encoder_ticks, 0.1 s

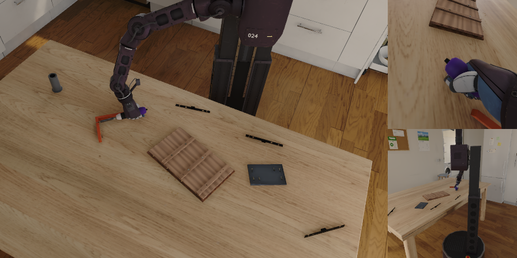R joints -10 71 -55 56 -22 40 87, 159 -476 1, -38 16 -91, 87 40 -29, 0, tips 30 55 85, 16 29 61, 4 27 60, -7 24 57, -19 28 49. Torso joints 790. Base. Camera 1175 -294 1208, -62 4 -79, 0 100 6
1938,2853,1428,2685,1803,2501,3034,0,30,55,85,16,29,61,4,27,60,-7,24,57,-19,28,49,790,0,0,2048

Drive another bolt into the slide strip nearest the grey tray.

1934,2856,1430,2692,1806,2495,3032,0,28,59,83,18,38,45,4,40,49,-9,36,47,-17,36,41,790,0,0,2048
